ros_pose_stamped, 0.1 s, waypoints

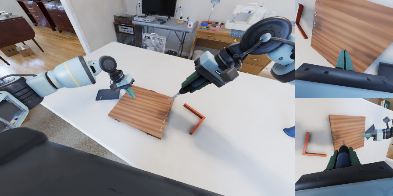R 512 -68 992, 0 50 -87, 0 87 50, 32. L 548 191 832, 0 -47 -88, -3 88 -47, 2. Base. Head 14 50. Camera 206 19 1255, 62 16 -77, 24 -97 0
right_pose: {position: {x: 0.5120, y: -0.0679, z: 0.9919}, orientation: {x: 0.001, y: 0.966, z: 0.257, w: 0.001}}
right_gripper: {position: 0.0318}
left_pose: {position: {x: 0.5483, y: 0.1912, z: 0.8323}, orientation: {x: 0.014, y: -0.970, z: 0.244, w: 0.005}}
left_gripper: {position: 0.0016}
base: {forward: 0.0000, left: 0.0000, turn_left: 0.000}
head: {pan: 0.247, tilt: 0.874}

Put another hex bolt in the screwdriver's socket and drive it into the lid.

right_pose: {position: {x: 0.5120, y: -0.0679, z: 0.9928}, orientation: {x: 0.001, y: 0.968, z: 0.252, w: 0.002}}
right_gripper: {position: 0.0000}
left_pose: {position: {x: 0.5384, y: 0.1385, z: 0.8417}, orientation: {x: 0.276, y: -0.908, z: 0.302, w: 0.094}}
left_gripper: {position: 0.0000}
base: {forward: 0.0001, left: -0.0007, turn_left: 0.001}
head: {pan: 0.249, tilt: 0.874}
